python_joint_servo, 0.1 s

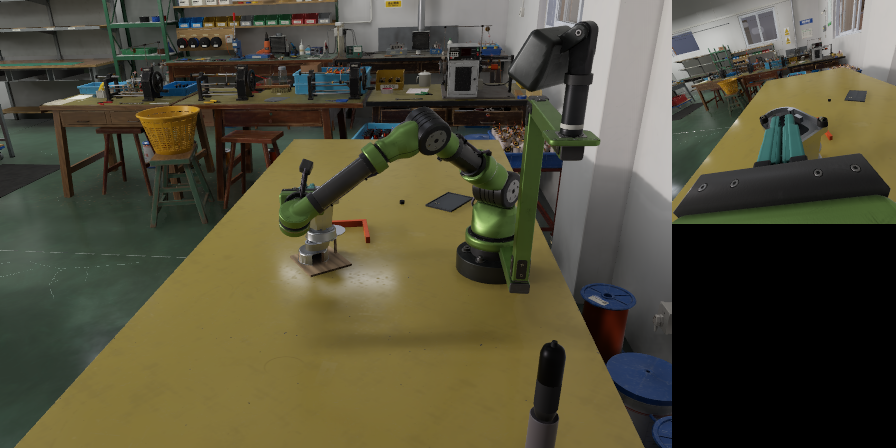R joints -51 50 -26 79 -97 124 -98, 439 78 228, 8 -99 -9, -100 -8 0, 6. Camera 173 1244 648, 16 -91 -39, -99 -16 -4
arm.servo_j([-0.894, 0.874, -0.454, 1.375, -1.694, 2.169, -1.712])
arm.gripper.move(0.006)

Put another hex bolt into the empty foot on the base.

arm.servo_j([-0.903, 0.874, -0.455, 1.374, -1.693, 2.178, -1.717])
arm.gripper.move(0.000)
